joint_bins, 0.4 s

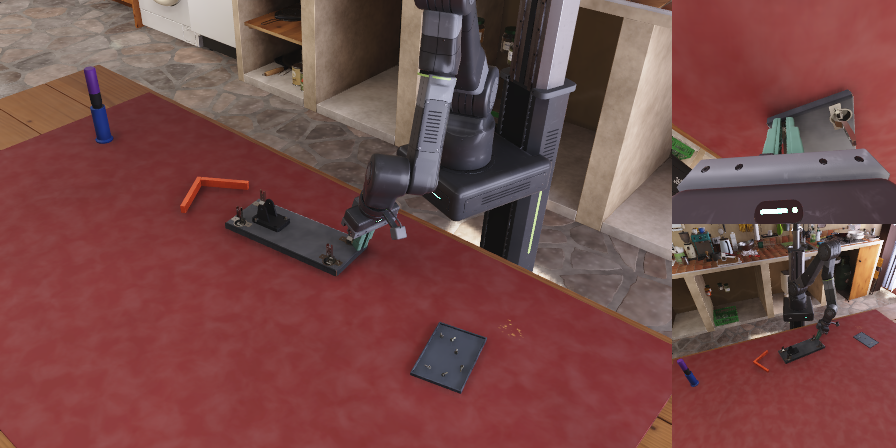R joints -37 48 110 -29 36 147, 423 125 31, 3 -33 -94, 99 11 0, 6. Torso joints 438. Base. Camera 1079 1170 971, -40 -70 -59, -87 50 0

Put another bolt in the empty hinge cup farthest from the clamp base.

128 127 128 128 129 128 47 128 128 128 128
